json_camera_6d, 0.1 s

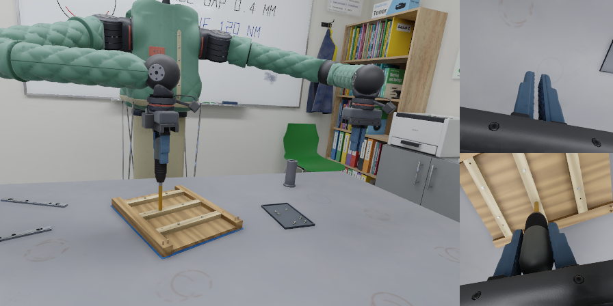R -177 10 727, -6 97 23, 56 23 -80, 31. L 399 -19 895, -7 97 23, -96 -1 -27, 7. Camera 362, 7 -97 -23
{"right": {"position": [-0.177, 0.010, 0.727], "rotation": [0.827, -0.080, 0.557, 0.559, 0.229, -0.797], "gripper": 0.031}, "left": {"position": [0.399, -0.019, 0.895], "rotation": [0.261, 0.245, -0.934, -0.962, -0.008, -0.271], "gripper": 0.007}}

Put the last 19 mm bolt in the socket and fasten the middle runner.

{"right": {"position": [-0.176, 0.005, 0.725], "rotation": [0.827, -0.079, 0.557, 0.559, 0.229, -0.797], "gripper": 0.000}, "left": {"position": [0.399, -0.019, 0.895], "rotation": [0.261, 0.245, -0.933, -0.962, -0.008, -0.272], "gripper": 0.009}}
